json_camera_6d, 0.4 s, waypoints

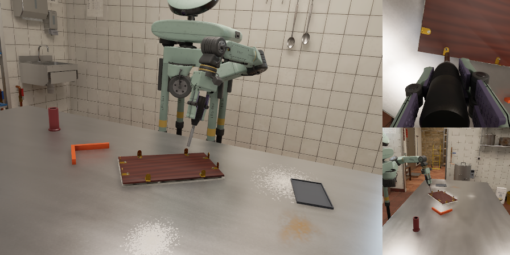R 20 -47 1009, -24 97 6, -82 -17 -54, 34. Base. Camera 403, 8 -95 -29
{"arm": {"position": [0.020, -0.047, 1.009], "rotation": [0.518, 0.179, -0.837, -0.821, -0.170, -0.545], "gripper": 0.034}, "base": [0.000, 0.000, 0.000]}

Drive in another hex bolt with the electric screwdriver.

{"arm": {"position": [0.011, -0.037, 0.989], "rotation": [0.507, 0.242, -0.827, -0.846, -0.046, -0.532], "gripper": 0.000}, "base": [0.000, 0.000, 0.000]}
